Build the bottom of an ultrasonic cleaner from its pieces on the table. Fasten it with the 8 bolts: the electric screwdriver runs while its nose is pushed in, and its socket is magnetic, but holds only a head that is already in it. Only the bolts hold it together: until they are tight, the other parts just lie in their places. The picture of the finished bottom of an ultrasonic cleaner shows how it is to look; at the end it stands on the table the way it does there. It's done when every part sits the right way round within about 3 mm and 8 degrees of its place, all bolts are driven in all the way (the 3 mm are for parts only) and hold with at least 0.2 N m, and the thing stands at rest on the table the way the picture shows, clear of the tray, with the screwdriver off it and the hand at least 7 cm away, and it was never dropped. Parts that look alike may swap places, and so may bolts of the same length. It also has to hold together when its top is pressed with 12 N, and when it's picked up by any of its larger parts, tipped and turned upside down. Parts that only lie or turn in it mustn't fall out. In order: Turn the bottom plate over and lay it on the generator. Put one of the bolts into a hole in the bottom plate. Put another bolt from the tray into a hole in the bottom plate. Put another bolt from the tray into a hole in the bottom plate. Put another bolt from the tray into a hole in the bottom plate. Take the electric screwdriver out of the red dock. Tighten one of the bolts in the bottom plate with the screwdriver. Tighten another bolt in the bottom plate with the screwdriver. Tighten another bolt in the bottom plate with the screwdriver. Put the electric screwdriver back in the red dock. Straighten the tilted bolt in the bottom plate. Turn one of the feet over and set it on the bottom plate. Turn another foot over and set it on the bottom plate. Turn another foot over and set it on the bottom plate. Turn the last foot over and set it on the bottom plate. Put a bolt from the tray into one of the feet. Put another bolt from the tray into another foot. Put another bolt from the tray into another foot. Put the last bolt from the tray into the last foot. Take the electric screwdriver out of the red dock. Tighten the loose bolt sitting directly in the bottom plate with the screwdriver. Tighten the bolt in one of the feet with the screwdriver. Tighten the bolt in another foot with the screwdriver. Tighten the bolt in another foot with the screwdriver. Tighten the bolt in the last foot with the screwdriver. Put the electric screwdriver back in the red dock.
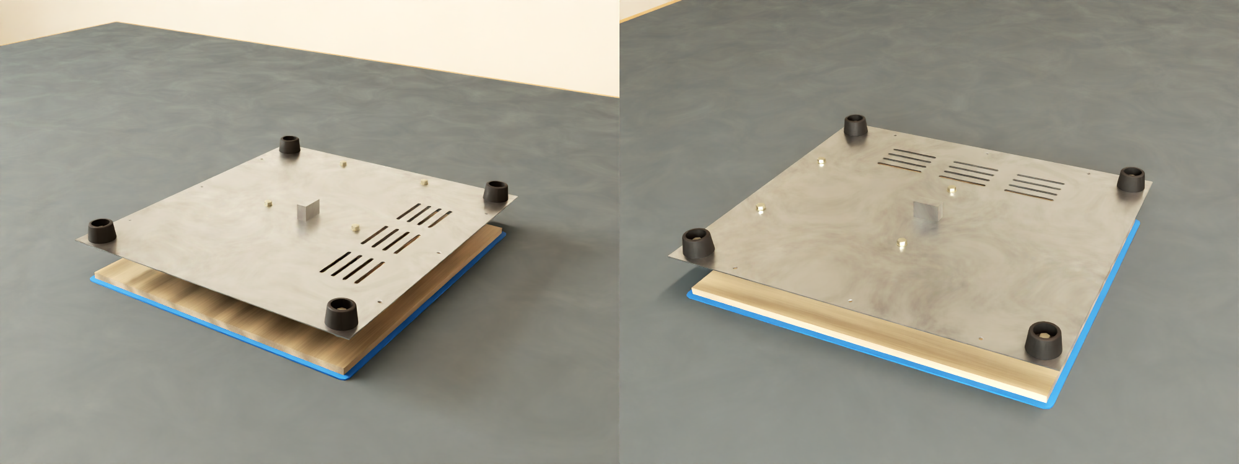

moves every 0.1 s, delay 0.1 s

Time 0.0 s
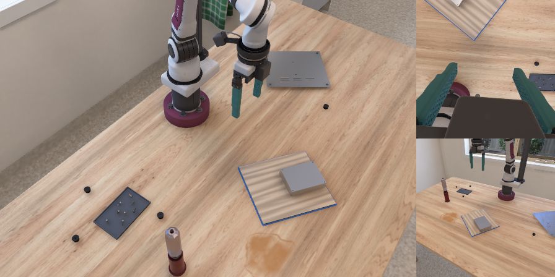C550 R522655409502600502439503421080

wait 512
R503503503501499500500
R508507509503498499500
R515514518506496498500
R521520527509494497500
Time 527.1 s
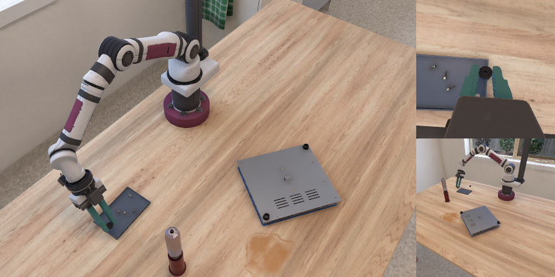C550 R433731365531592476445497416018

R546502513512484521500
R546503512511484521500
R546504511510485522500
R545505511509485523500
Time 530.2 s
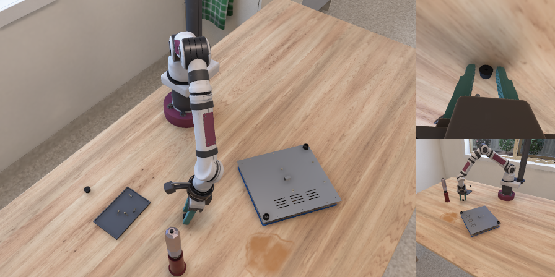C550 R484741376478598503503503400029

R499500500501500474500
R499501500501500474500
R499502500501500475500
R499502500501500477500
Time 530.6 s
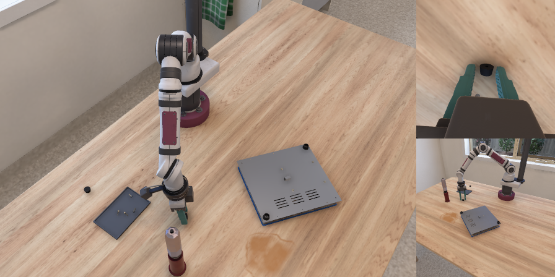C550 R482741376514599503504503400029

R499502500501500479500
R499501500500500484500
R500501499500500489471
hold
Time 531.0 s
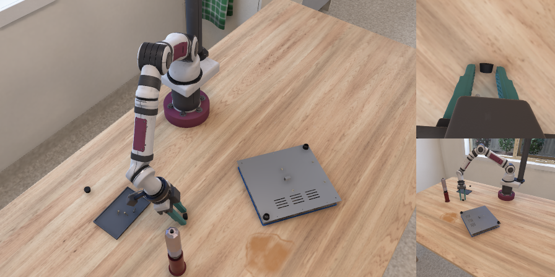C550 R481742376540592504505502400029

hold
R500501501500500500500
hold
hold
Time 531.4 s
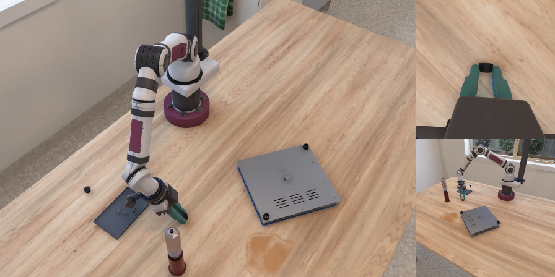C550 R481742376542591504505502400018

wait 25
R500500501
R501494502501500501500
R504487504502499503500
R510485511505498510500
R518489519508497517500
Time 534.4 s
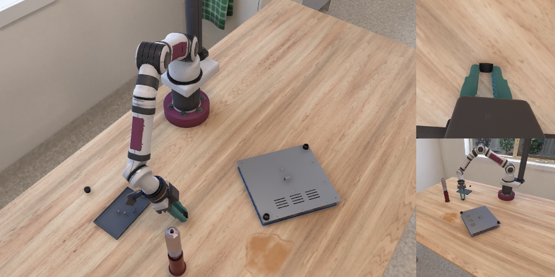C550 R482740377541591505505503400018

R522492525509497523500
R524493526507497526500
R524493526506496527500
R524494525505496527500
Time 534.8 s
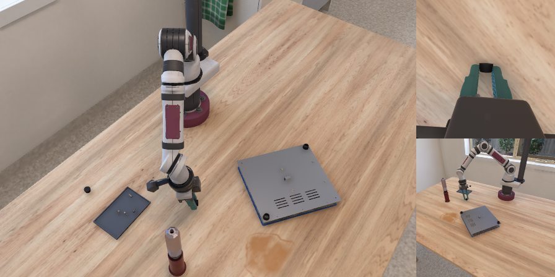C550 R491736386512598516506515401018

R522494523503497527500
R522494523501497528500
R521494522500497528500
R521494520499497527500
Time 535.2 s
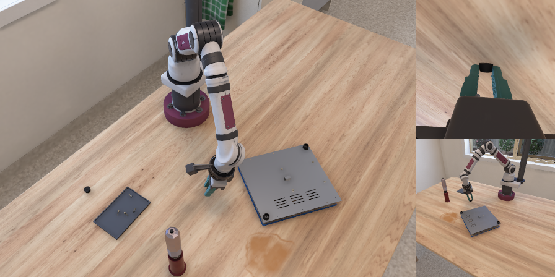C550 R501733395473594520503521402018

R521494520498498527500
R522493520496497527500
R522493521495497527500
R521493522495497526500
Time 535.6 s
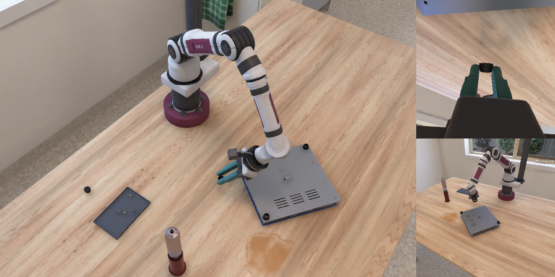C550 R511730404438577515499519402018

R522493522495496526500
R524494522494496526500
R524499524493497524500
R523504525492498521500
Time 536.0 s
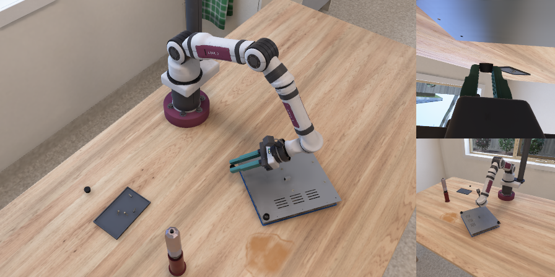C550 R523727414411546504500508400018

R515510519495499513500
R507515510498500506500
R501512503
hold
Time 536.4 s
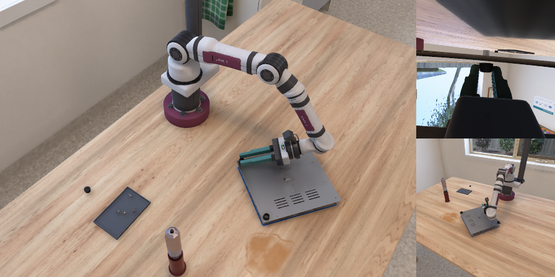C550 R529731421405531500501502400018

hold
R500500500
R500500500500500500500
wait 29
R501501500
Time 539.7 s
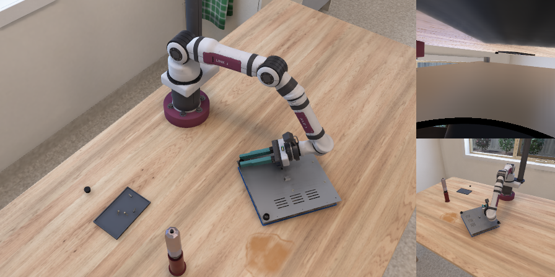C550 R529732421405531500500502400018

hold
hold
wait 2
R500501500
hold
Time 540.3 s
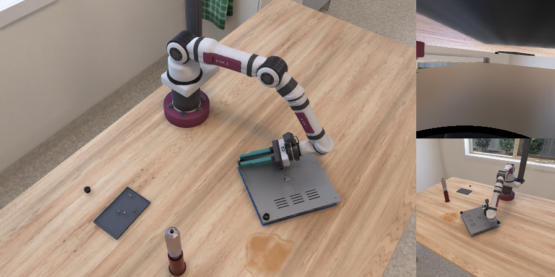C550 R529732421405531500501502400018

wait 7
R500501500500500500515
R500501500500500500511
hold
hold
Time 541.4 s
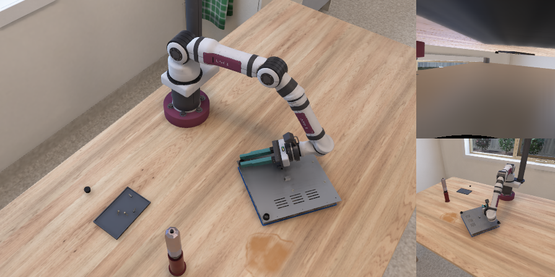C550 R529733421405530500500502400026

hold
hold
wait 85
R499498500
R497491499498502500500
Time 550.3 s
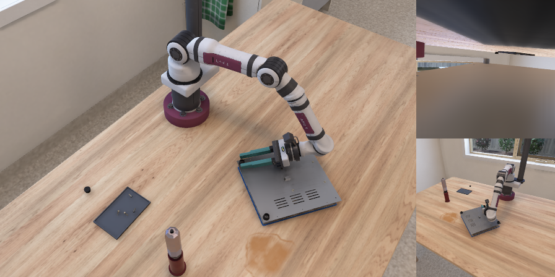C550 R529733421405530500500502400029

R493484498494505500500
R485483496488509501500
R477485495483513503500
R472487494480516504500
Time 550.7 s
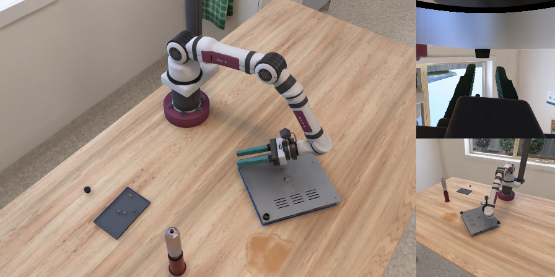C550 R523726419405530507489487402029

R470488493478517505500
R468490494477517505500
R468491495477517506500
R468493496477517506500
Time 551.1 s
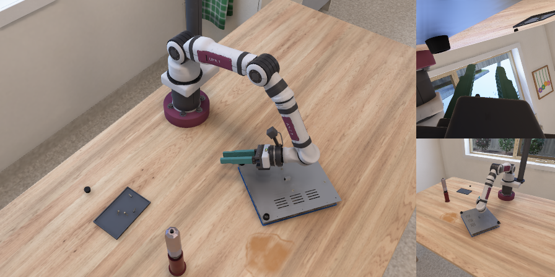C550 R512722417406528519470459414029

R467494495477517507500
R466496495477516507500
R465497495478516507500
R465498495478516507500
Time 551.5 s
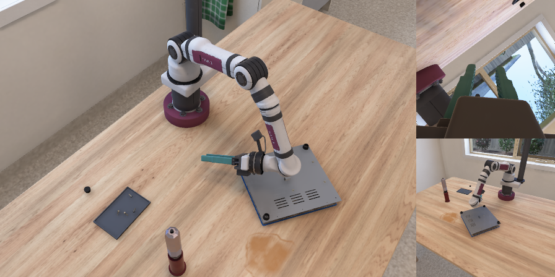C550 R496719416410528534457429444029

R465499495477516507500
R465501495477516507500
R465501495478516508500
R465502495478516508500
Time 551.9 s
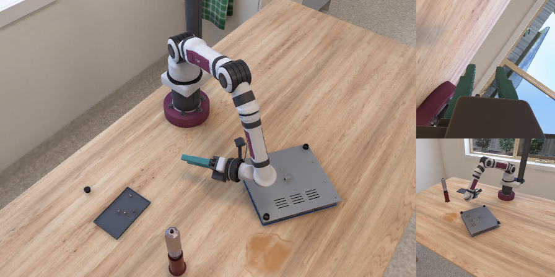C550 R483719415416531545456414476029

R465503495477516507500
R464504494477516507500
R463505493477516508500
R463505493477516508500
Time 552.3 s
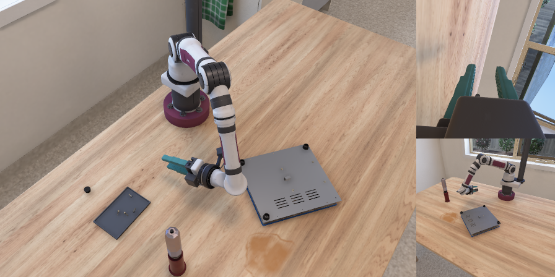C550 R469720413424537553465408514029

R463504492477515508500
R463505492478515508500
R464507493478515508500
R464508493477515508500
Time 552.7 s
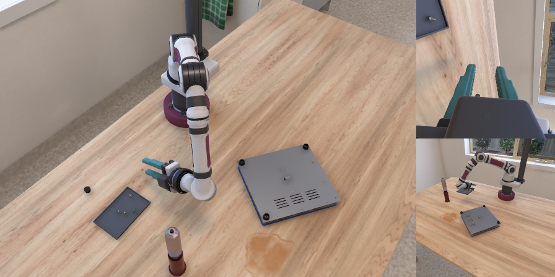C550 R454722411432546557483414549029

R464508492477515508500
R464508492477516508500
R465507492477516508500
R466506492477515508500
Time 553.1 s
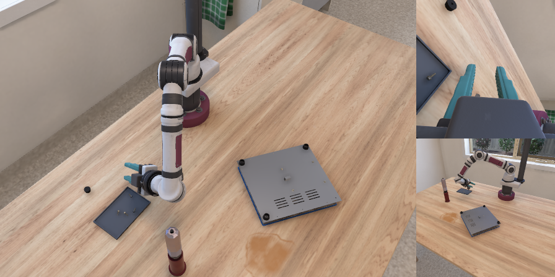C550 R440726409439557556507434575029

R467505492477515508500
R467505492477515508500
R466505491477516509500
R466506491478516509500
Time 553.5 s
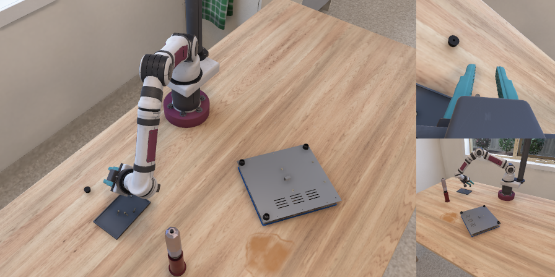C550 R426728406444566550532462587029

R467506491478516508500
R469507492479515507500
R473509493482513507500
R482512495488508505500
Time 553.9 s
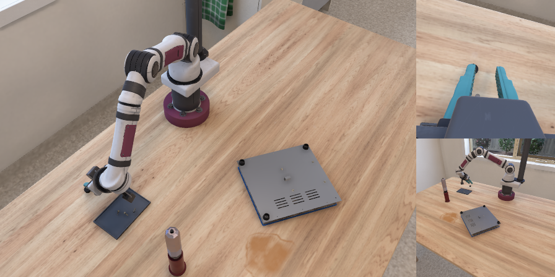C550 R413732403447574542555492583029

R491514497493503503500
R497509498497501501500
R499503499
hold
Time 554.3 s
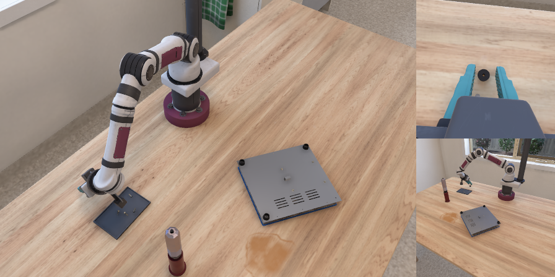C550 R410736402447575539561501580029

hold
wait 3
R500502500
R500506500
R500509500
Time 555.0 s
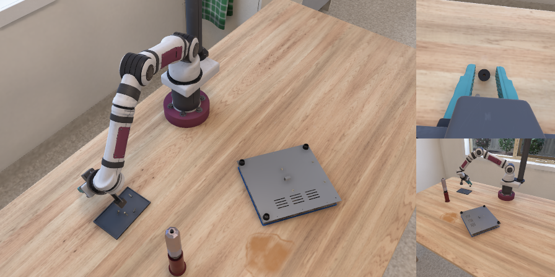C550 R410736402447575539560501580029

R500510499
R500508499
R500507500
R500506501
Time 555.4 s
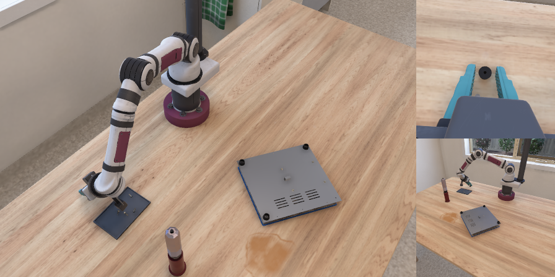C550 R410740402447575539560501580029

hold
R500501500
R500500500500500500471
hold
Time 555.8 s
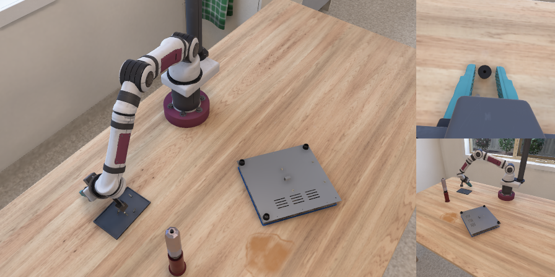C550 R410741402447575539560501580029

hold
hold
hold
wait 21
R501496499500500499500
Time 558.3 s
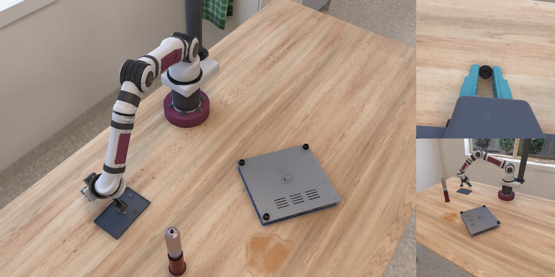C550 R410741402447575539560501580018

R503488498500499498500
R513484496499498492500
R527485494498496485500
R539488491497494479500
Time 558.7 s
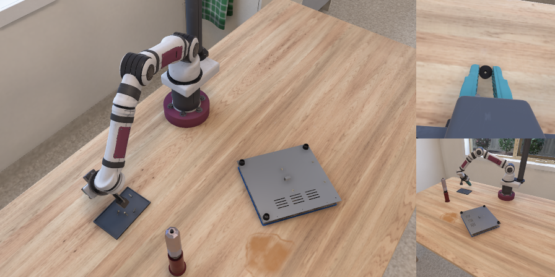C550 R415736400454581536557497582018

R545490489496492476500
R548492487495492474500
R549494487494491473500
R550496487494491473500
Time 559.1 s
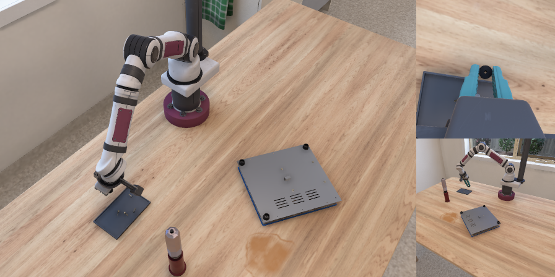C550 R431732396476593527546487588018

R550497487493491474500
R549499488493491474500
R549501488492491474500
R550503487492492474500
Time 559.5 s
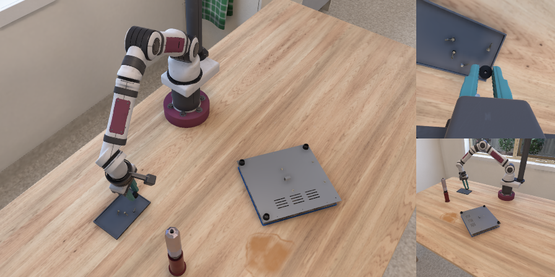C550 R450730392507598516528482594018

R551504486491492474500
R550505486490491474500
R549505486490491474500
R547506485490492475500
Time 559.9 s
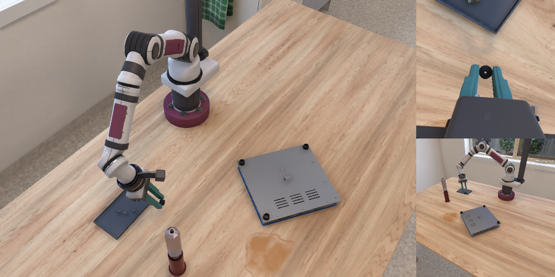C550 R468732386539592507510488599018

R546508484489493476500
R537512487490495480500
R525516491493497486500
R513516495496499493500
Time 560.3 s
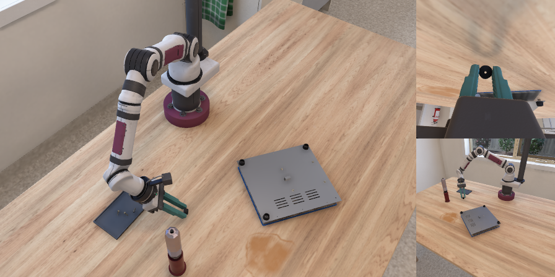C550 R484736381563577501499500600018

R505514498498500497514
R500509500499500499511
hold
hold
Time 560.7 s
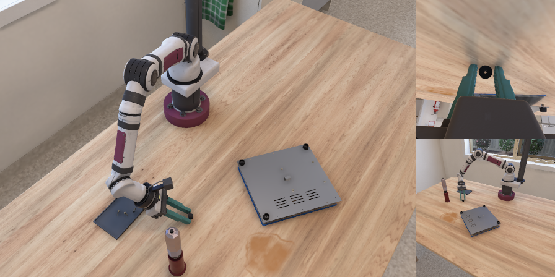C550 R486741380567575499498503600029

hold
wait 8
R500500500500500502500
R500499500500500506500
R500499500499500511500
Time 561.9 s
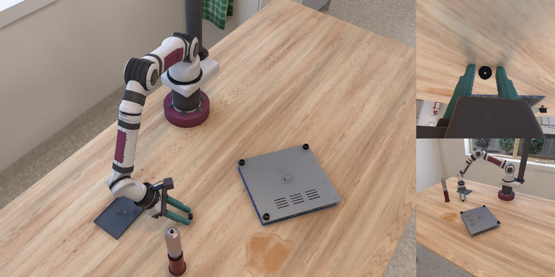C550 R486741380565576499498503600029

R501498500499500517500
R501498500499500521500
R502498500499499524500
R502499500499499525500
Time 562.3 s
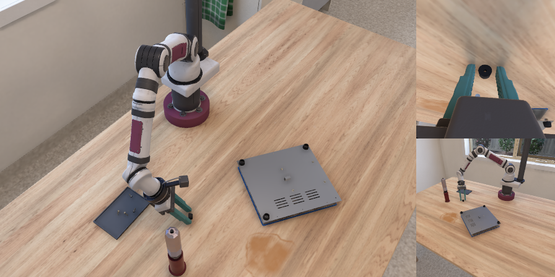C550 R487740381544590498497503600029

R502499500499500526500
R502500499499500526500
R502500499499500526500
R501501499499500526500
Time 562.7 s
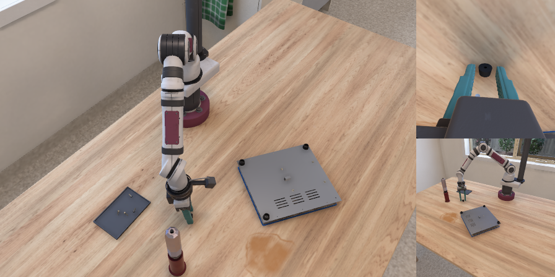C550 R489740381510600498495503600029

R502501499499500526500
R502502499499499525500
R501502500498499522500
R500502500498500518500
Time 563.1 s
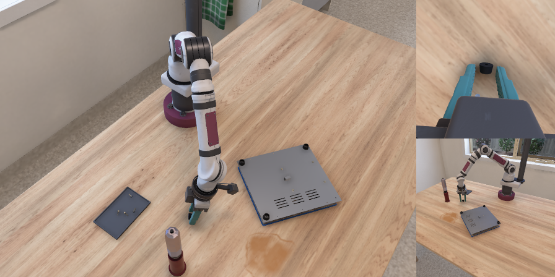C550 R491741381471596496493502600029

R500502500499500514500
R500501499500500509471
R500500500500500504500
R500500500
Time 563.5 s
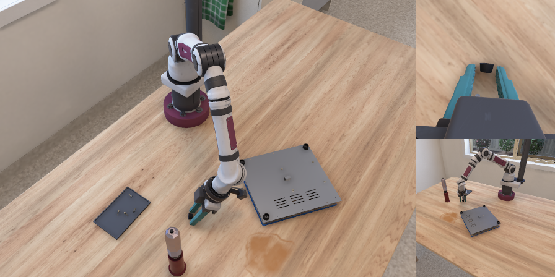C550 R491742380458591496493502600028

hold
hold
hold
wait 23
R502493501500500499500
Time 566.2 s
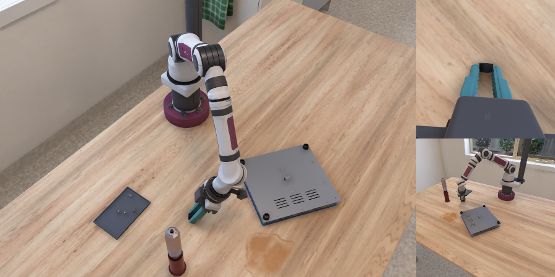C550 R491742380458591495493502600018

R506486502501500497500
R520482505504500491500
R534482509507499485500
R545483510508498480500
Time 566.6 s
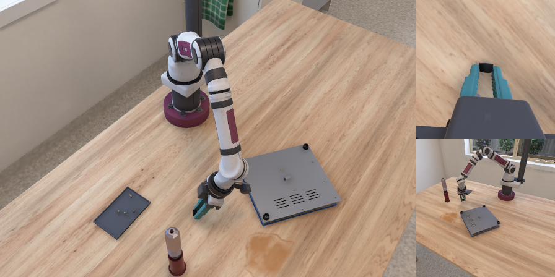C550 R498735382468595499493498600018

R551484509508498478500
R555485508508498476500
R556486506507497476500
R556488506507496475500
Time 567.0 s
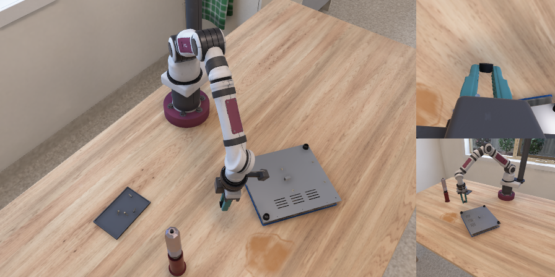C550 R516729385495600507488492599018

R557489508507496475500
R558490508507497475500
R558492507506497475500
R557494507506497474500
